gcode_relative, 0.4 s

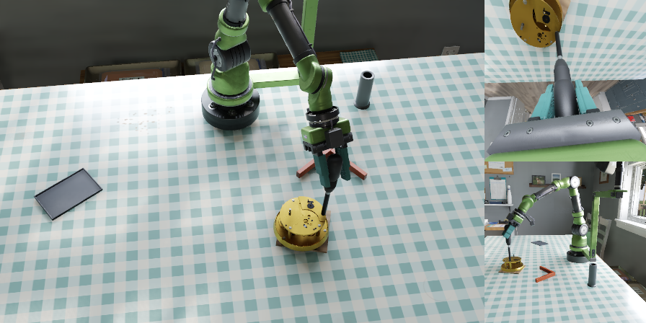R 460 186 983, 55 16 -82, -28 96 0, 39. Camera 1229 -98 1974, -64 7 -76, 11 99 0

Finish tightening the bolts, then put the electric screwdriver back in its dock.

G91 G1 X0.1 Y0.4 Z-5.8 A0.0 B0.0 C0.0 S29.2
